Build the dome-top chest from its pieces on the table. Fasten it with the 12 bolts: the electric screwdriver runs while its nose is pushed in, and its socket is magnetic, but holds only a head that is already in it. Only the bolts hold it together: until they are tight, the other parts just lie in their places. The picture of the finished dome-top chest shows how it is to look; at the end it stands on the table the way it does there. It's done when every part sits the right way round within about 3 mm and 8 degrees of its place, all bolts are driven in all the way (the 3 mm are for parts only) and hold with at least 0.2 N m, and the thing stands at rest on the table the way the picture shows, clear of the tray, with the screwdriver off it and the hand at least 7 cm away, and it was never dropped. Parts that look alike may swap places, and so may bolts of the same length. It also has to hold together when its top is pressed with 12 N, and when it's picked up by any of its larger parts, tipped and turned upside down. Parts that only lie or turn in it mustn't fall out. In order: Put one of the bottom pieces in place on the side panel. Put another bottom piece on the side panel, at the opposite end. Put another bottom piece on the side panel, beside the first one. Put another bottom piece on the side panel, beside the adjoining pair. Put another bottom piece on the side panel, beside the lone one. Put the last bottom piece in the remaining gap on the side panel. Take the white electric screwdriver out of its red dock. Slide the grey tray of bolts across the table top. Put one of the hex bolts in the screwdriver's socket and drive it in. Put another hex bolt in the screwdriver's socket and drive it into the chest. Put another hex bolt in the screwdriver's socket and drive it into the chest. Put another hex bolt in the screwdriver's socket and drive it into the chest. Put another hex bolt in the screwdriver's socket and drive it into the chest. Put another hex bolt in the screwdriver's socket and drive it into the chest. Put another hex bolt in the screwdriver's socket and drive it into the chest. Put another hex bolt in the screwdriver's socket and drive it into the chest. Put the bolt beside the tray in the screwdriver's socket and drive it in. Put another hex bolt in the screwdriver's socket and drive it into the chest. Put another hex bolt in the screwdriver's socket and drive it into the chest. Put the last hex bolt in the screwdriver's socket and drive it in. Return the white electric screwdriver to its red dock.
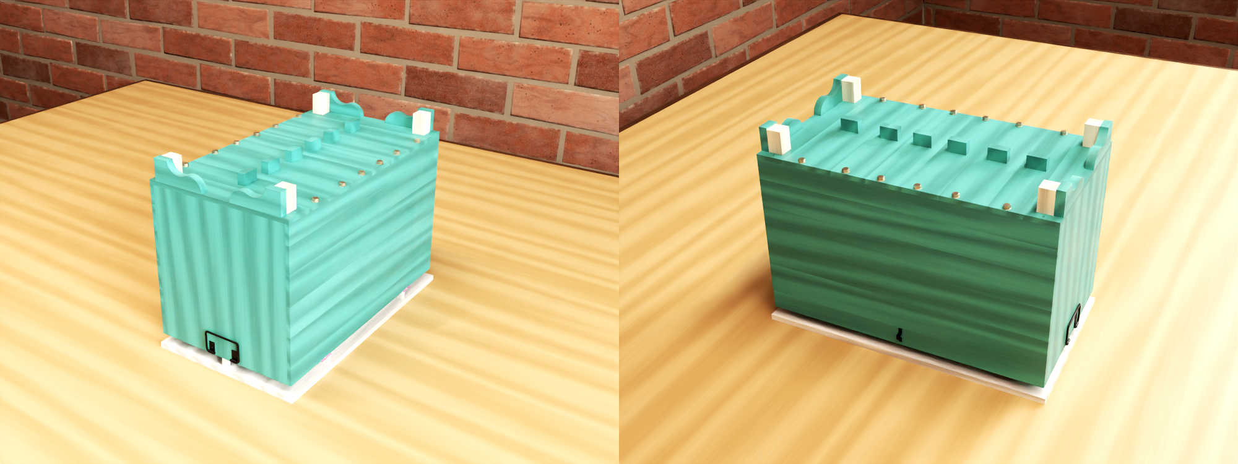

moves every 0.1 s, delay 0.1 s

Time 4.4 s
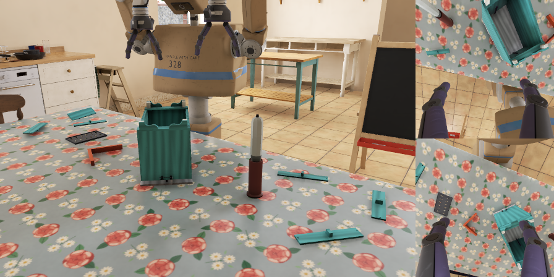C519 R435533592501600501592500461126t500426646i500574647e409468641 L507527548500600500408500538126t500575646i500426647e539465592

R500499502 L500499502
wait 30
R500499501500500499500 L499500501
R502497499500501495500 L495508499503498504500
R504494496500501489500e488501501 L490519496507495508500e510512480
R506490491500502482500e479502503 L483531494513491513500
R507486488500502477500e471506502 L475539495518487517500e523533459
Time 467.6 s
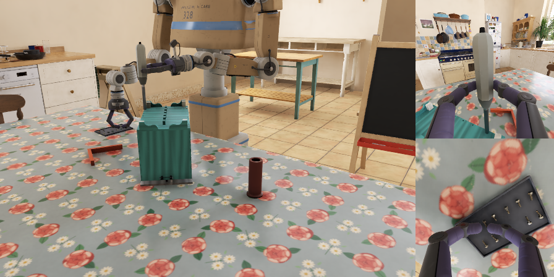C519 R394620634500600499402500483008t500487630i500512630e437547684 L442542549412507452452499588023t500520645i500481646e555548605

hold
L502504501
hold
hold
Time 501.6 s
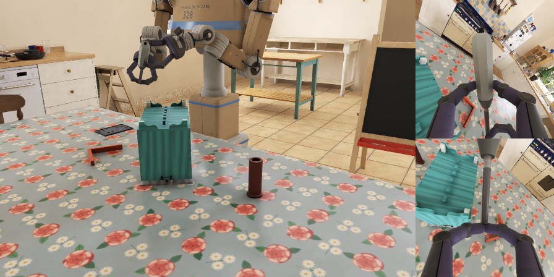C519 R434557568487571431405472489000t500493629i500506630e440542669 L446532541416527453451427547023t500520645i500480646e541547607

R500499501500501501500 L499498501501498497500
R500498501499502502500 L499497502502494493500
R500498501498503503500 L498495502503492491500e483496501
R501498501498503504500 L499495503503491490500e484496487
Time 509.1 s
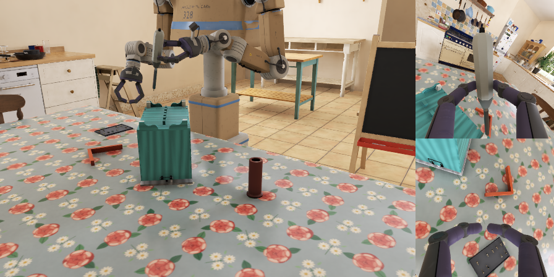C519 R411585602488592462406477475007t500488630i500511630e445547684 L460527539413510451453454575023t500520645i500481646e568546595

R474528535512498498500 L523499503483509500500
R475529535512498497500 L524499503484509499500
R475531535512497497500 L525499504484509497500
R475532533512497497500 L526500505484510496500
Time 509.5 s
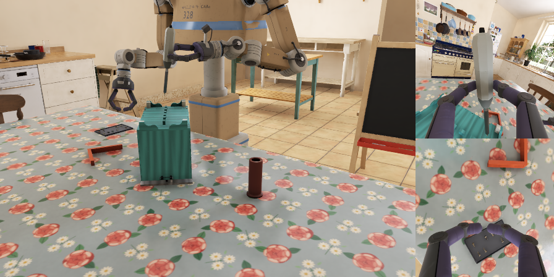C519 R402596615493597475406485469007t500488630i500511630e445547684 L469527540408502461462471588023t500520645i500481646e580542592

R476532532513497497500 L526501504485510494500
R478532529513497497500 L524503504487510492500
R483532523512497497500 L520506503488510492500
R489529516509497498500 L514509503491509493500
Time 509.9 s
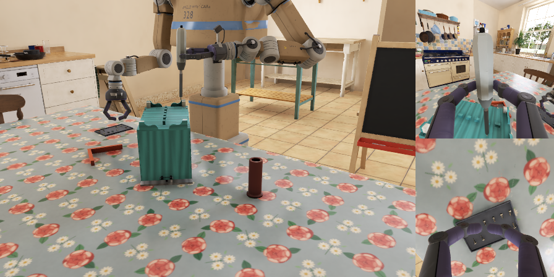C519 R392611627498600493407496462007t500488630i500511630e439546682 L479529542404505474473492596023t500520645i500481646e595533587

R495522507505498499500 L507511502495505496500
R499515503 L503511501
R501507501 L500506501
hold
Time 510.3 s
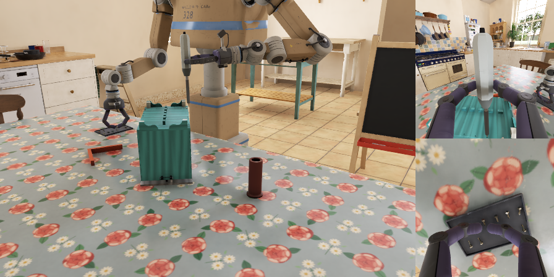C519 R390620630500600500408500460007t500488630i500511630e433545680 L481535542402508479479499598023t500520645i500481646e599528584

hold
L500498502
hold
hold
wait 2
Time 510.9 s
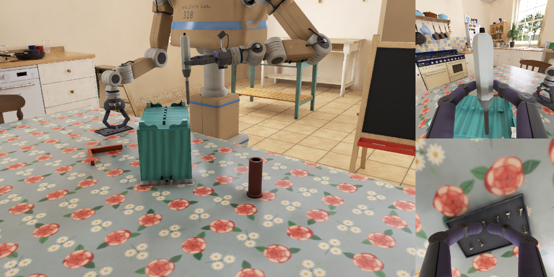C519 R391620630500600499408499460007t500488630i500511630e434545680 L481535542403508479479499598023t500520645i500481646e599529584

hold
hold
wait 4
L499499501
L497502501
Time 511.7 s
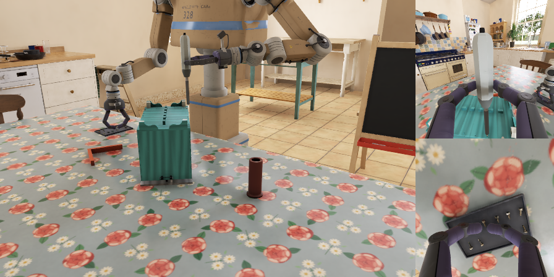C519 R391620630500600499408499460007t500488630i500511630e434545680 L481535542403508479479499598023t500520645i500481646e599529584

L496504501
L497505501
L499503501
L500501502
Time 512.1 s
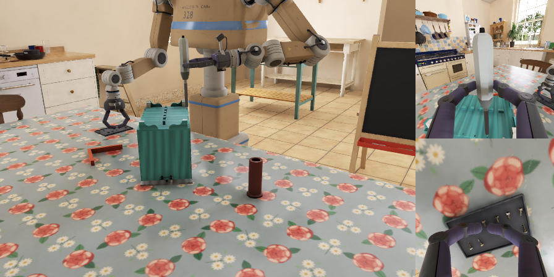C519 R391620630500600499408499460007t500488630i500511630e434545680 L480537542403508479479499598023t500520645i500481646e597530584

L500500502
hold
hold
L500498501
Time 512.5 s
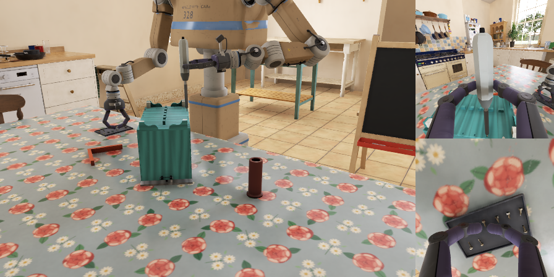C519 R391620630500600499408499460007t500488630i500511630e434545680 L480538542403508479479499598023t500520645i500481646e597530585

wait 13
L501499501
hold
hold
L500499502
hold
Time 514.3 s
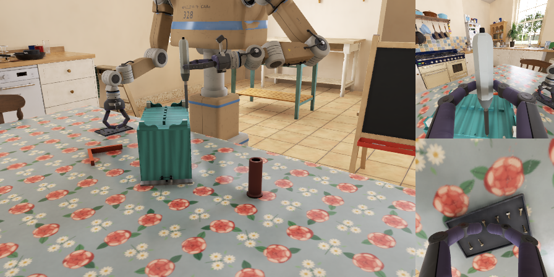C519 R391620630500600499408499460007t500488630i500511630e434545680 L480538541403508479479499598023t500520645i500481646e597530585

L500499501
L500499501
hold
L500499502
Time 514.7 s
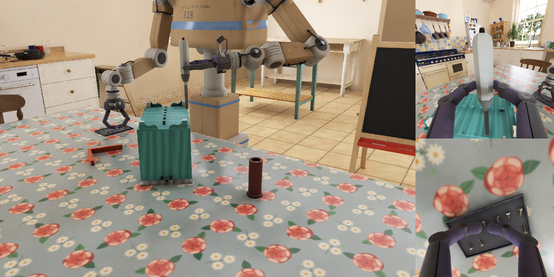C519 R391620630500600499408499460007t500488630i500511630e434545680 L480539541403508479479499598023t500520645i500481646e597530585

hold
L500499502
Lt500474488
hold
hold
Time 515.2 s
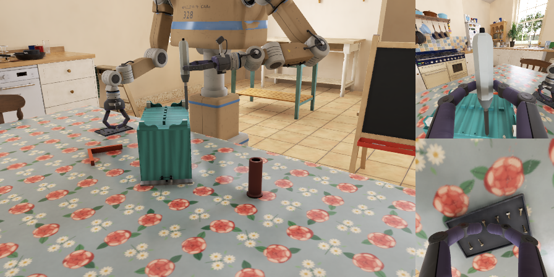C519 R391620630500600499408499460007t500488630i500511630e434545680 L480539541403508479479499598023t500520645i500481646e597530585

hold
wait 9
L500500501
L500503501
L500505502
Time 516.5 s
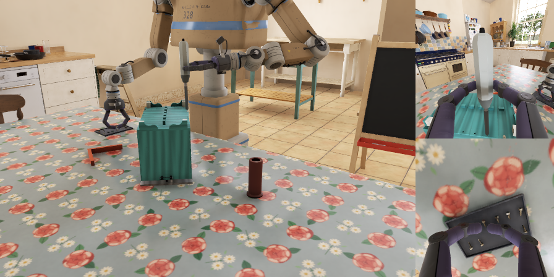C519 R391620630500600499408499460007t500488630i500511630e434545680 L480539541403508479479499598023t500520645i500481646e597530585

L500505502
L501506502
L501505501
hold
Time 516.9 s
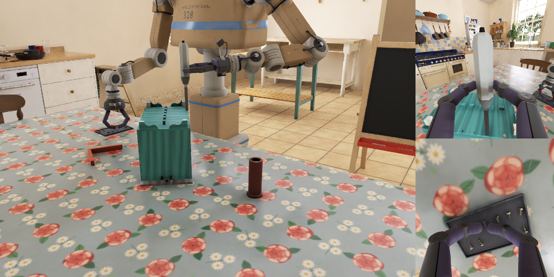C519 R391620630500600499408499460007t500488630i500511630e433545680 L480541542402507479479500598023t500520645i500481646e597531586

hold
hold
hold
hold
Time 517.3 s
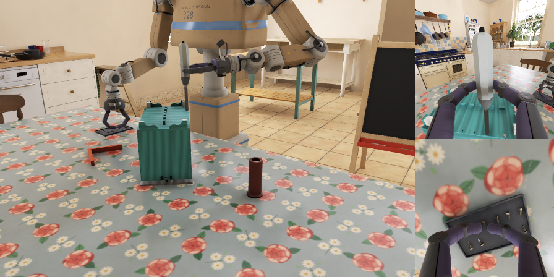C519 R391620630500600499408499460007t500488630i500511630e433545680 L480541541402507479479500598023t500520645i500481646e597531586

hold
Le496505505
L501504501
hold
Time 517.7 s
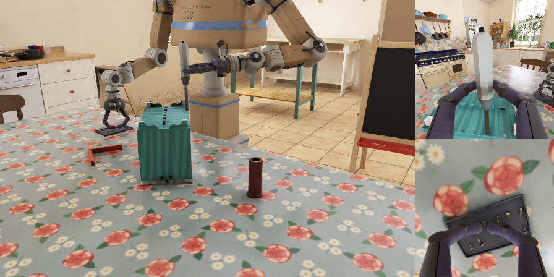C519 R391620630500600499408499460007t500488630i500511630e433545680 L480541541402507479479500598023t500520645i500481646e596532587

hold
hold
L500504502
Li500539477
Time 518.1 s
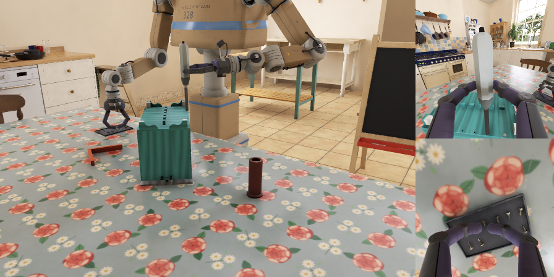C519 R391620630500600499408499460007t500488630i500511630e433545680 L480541541402507479479500598023t500520645i500481646e596532587

hold
L501504501
hold
hold
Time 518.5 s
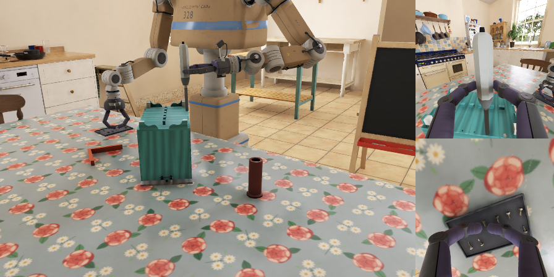C519 R391620630500600499408499460007t500488630i500511630e433545680 L480542541402507479479500598023t500520645i500481646e596533587

hold
L501504502i500539478
hold
hold
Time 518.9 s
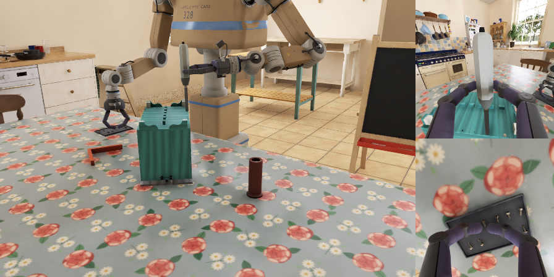C519 R391620630500600499408499460007t500488630i500511630e433545680 L480542541402507479479500598023t500520645i500481646e596533587

L501504501
hold
hold
hold
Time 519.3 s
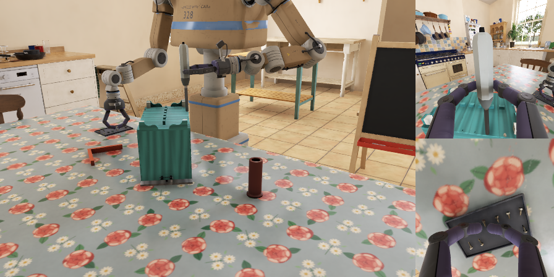C519 R391620630500600499408499460007t500488630i500511630e433545680 L480542541402507479479500598023t500520645i500481646e596533587

L500504502
hold
hold
L501504501
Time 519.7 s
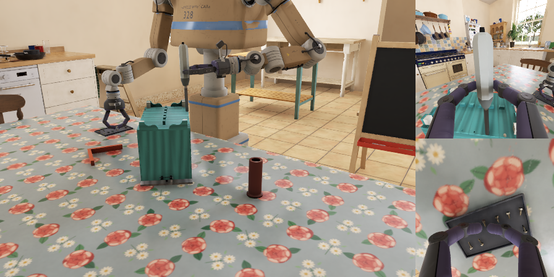C519 R391620630500600499408499460007t500488630i500511630e433545680 L480542541402507479479500598023t500520645i500481646e595533587

hold
hold
L501504502
hold
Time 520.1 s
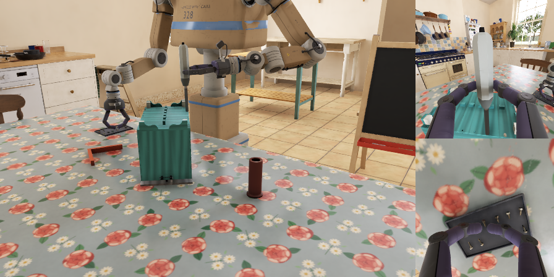C519 R391620630500600499408499460007t500488630i500511630e433545680 L480542541402507479479500598023t500520645i500481646e595533587

hold
hold
L501504501
hold
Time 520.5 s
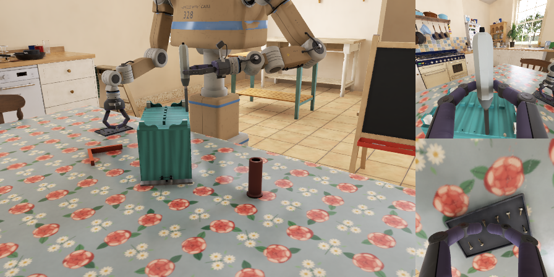C519 R391620630500600499408499460007t500488630i500511630e433545680 L480542541402507479479500598023t500520645i500481646e595533587

hold
hold
R500501501500501500500 L501504502
R500504501
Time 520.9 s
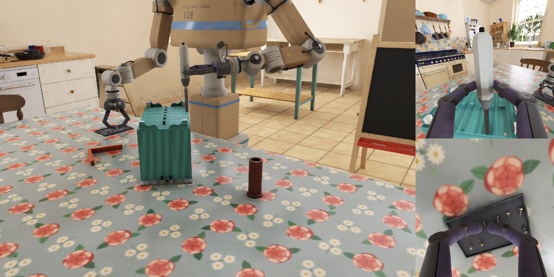C519 R391620630500600499408499460007t500488630i500511630e433545680 L480542541403507479479500598023t500523646i500483644e595533587

R501505501500501500500 Lt500470485i500533484
R501505501 Lt500469485i500531485
R500504500 Li500535481
R500503501 Lt500473487i500538479
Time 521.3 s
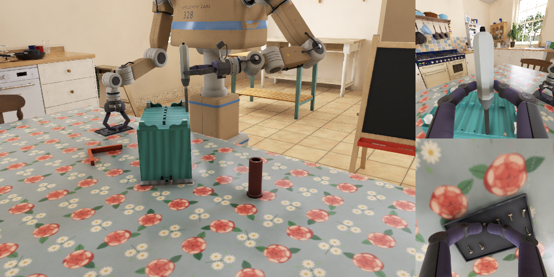C519 R391622630500600499408499461007t500488629i500511630e433545679 L480543541403507479479500598023t500521645i500481646e595533588

R501502501t500500501i500501501 L500504501t500473488
hold
R500501501
R500500501t500503501i500498501
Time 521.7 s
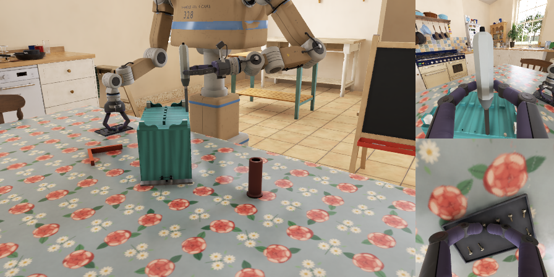C519 R391622630500600499408499461007t500488629i500511630e433545679 L480543541402507479479500598023t500521645i500481646e595533587

Rt500504501i500496501
L501504502
Rt500504501i500496501
Ri500496501
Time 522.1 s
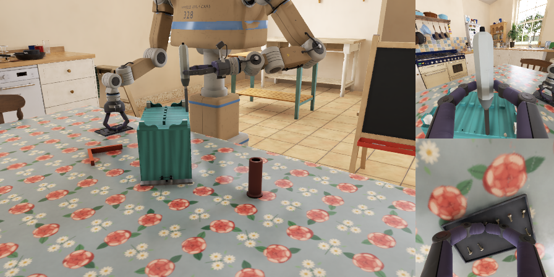C519 R390622629500600499408499461000t500492630i500508630e433545679 L480543541402507479479500598023t500521645i500481646e595533587

R501501502t500499500i500499500
Rt500500498i500497497
Rt500501498i500496497
Rt500502499i500496498
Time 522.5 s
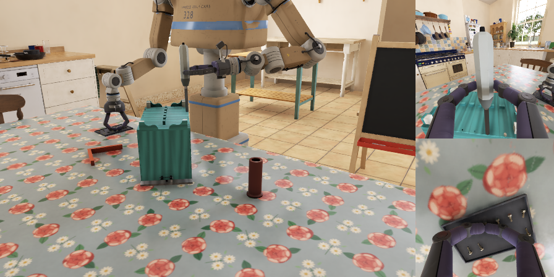C519 R390622629500600499408499461000t500492629i500507629e433545679 L480543541402507479479500598023t500521645i500481646e595533587

hold
Rt500503499i500495498
R501498501i500494497
R501496501t500504498i500493497
R501492501
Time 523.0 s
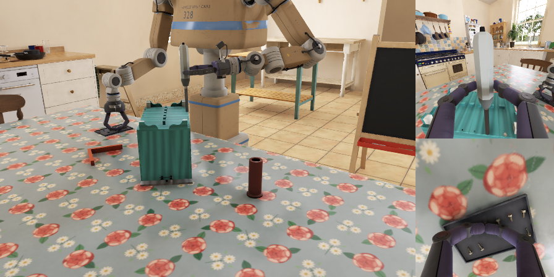C519 R391622629500600499408499461000t500493629i500506630e433545679 L480543541402507479479500598023t500521645i500481646e595533587

R501489501
R500490501
hold
hold
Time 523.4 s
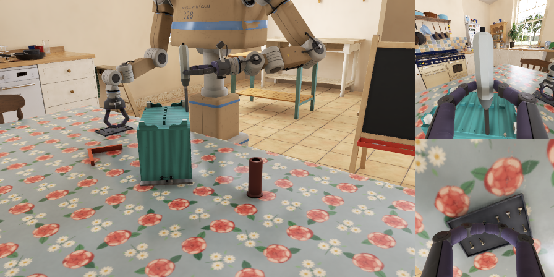C519 R391619630500600499408499461000t500493629i500506630e434545680 L480543541402507479479500598023t500521645i500481646e595533587

hold
hold
hold
Lt500473487
hold
hold
hold
Ri500493496
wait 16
Li500538480
hold
hold
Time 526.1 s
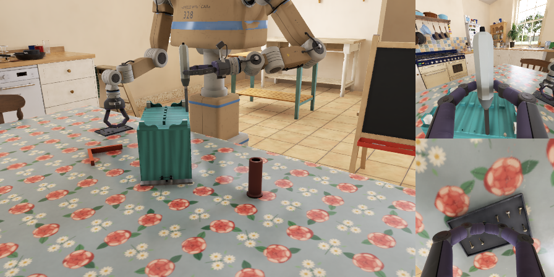C519 R391619630500600499408499461000t500493629i500506630e434545680 L480543541402507479479500598023t500521645i500481646e595533587

hold
Li500538479
hold
hold
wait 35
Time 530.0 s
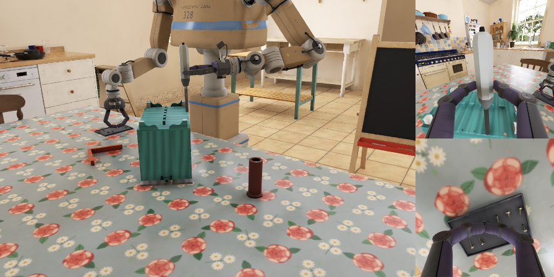C519 R391619630500600499408499461000t500493629i500506630e434545680 L480543541402507479479500598023t500521645i500481646e595533587

hold
hold
hold
hold
Rt500504498
hold
Ri500493495
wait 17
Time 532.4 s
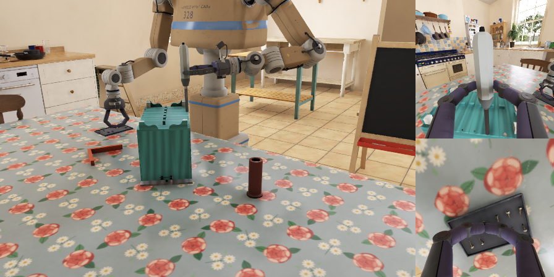C519 R391619630500600499408499461000t500493629i500506630e434545680 L480543541402507479479500598023t500521645i500481646e595533587

R500496501 L500502502500499499500
R501487501499501500500 L500496503500494499500
R502476500498501500500 L501489503500490499500
R504463498496501501500 L501483503500492499500
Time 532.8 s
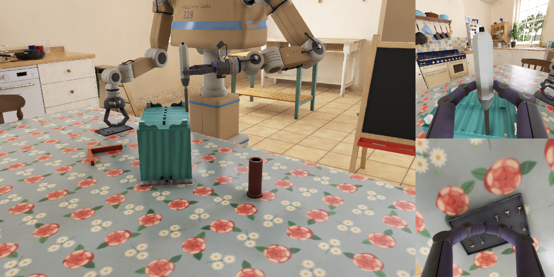C519 R391617630500600499408499462000t500493629i500506630e434545680 L480542541403507476476500597023t500520645i500481646e595533589

R506455495494501501500 L500477502501496501500
R510451491492502502500 L497477501503499503500
R514452485491502502500 L492481499505499507500
R518455479489503502500 L484484497507497510500
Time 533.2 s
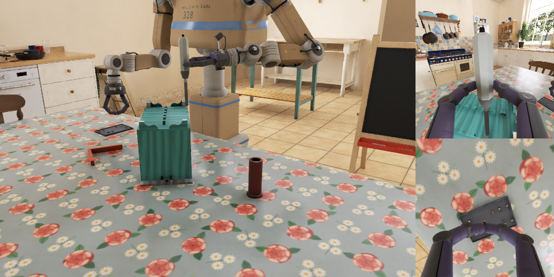C519 R394598626497599489407493464000t500493629i500506630e439547684 L479534541405506469469496595023t500520645i500481646e594535591

R521458474488503502500 L478487496510496511500
R524465472487503502500 L476489495512496509500
R527470469486503502500 L475491495514495508500
R528474466485503502500 L476492497515494506500
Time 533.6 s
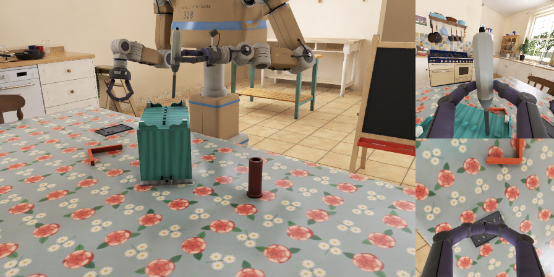C519 R401583617493597475406485469000t500493629i500506630e443547683 L472530539406498465466481592023t500520645i500481646e585540592

R529477464485503502500 L476493498516493504500
R529480463485503502500 L477493498517492502500
R529482461485503502500 L478494499517492500500
R529481460485503502500 L481494499517492498500
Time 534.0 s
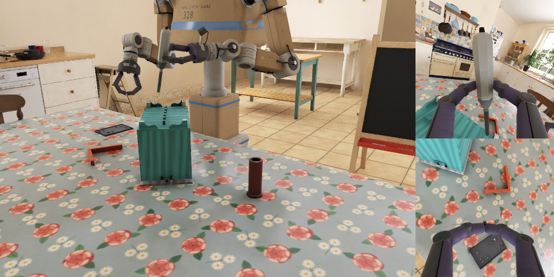C519 R415573600488588454405476478000t500493629i500506630e444547683 L461528537411502455458456580023t500520645i500481646e568546595

R529480459486502501500 L482494499517492497500
R529480459487502501500 L483495500517492497500
R528480460487502501500 L484496501516492496500t500474488
R524478462488502501500 L486496501515492495500
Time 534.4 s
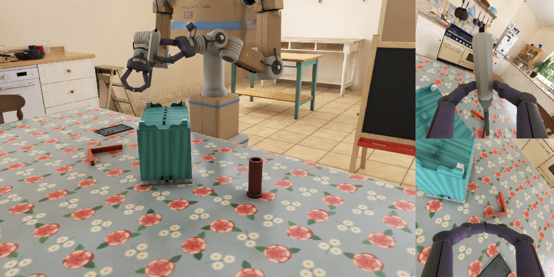C519 R426566582484578440405471487000t500493629i500506630e436545678 L454527535417517447449440562023t500520645i500480646e552547597

R520477466490501501500 L487496502515492495500e457496506
R513480474493500500500 L489498504515492495500
R508486483495500500500 L491500506513493495500
R505492493 L494503509508495497500
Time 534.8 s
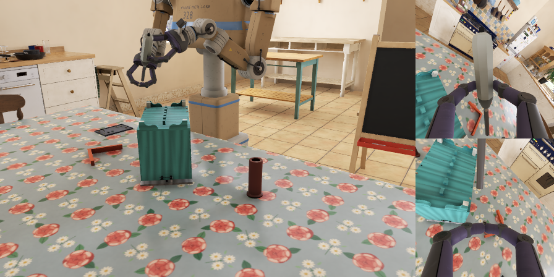C519 R433558569483571431405469492000t500493629i500506630e434542669 L448527536424535445439433541023t500520645i500480646e537545599

R502496499 L497505508
L499503505
Li500539478
L501498501500500499500
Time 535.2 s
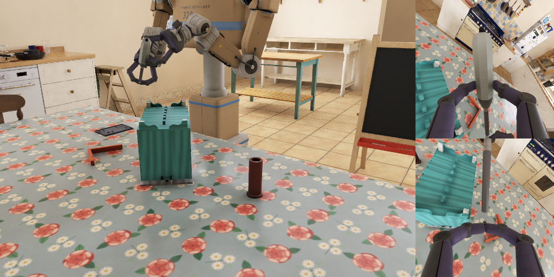C519 R434557568483569430405469492000t500493629i500506630e433541668 L447529538427538444436432536023t500520645i500480646e536545598

L501498501
hold
hold
hold
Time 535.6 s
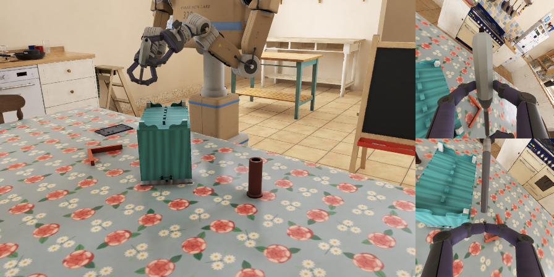C519 R434557568483569430405469492000t500493629i500506630e433541669 L447529538427539444436432536023t500520645i500480646e536545597

hold
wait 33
Ri500492495 L499499504
L499500506
L498500506
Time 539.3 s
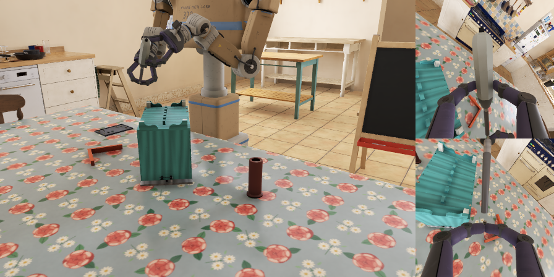C519 R434557568483570430405469492000t500493629i500506630e433541669 L447529539427539444436433536023t500520645i500480646e536545597

L498500506
L499500505
L500500504
hold
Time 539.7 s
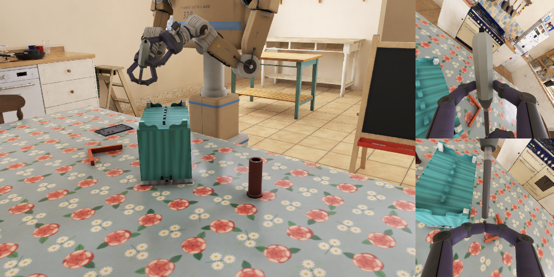C519 R434557568483569430405469492000t500493629i500506630e433541669 L446530540427539444436432536023t500520645i500480646e535545598

hold
hold
hold
hold
L501498502
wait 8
L500498502
L500499503
L500500504
L500500504
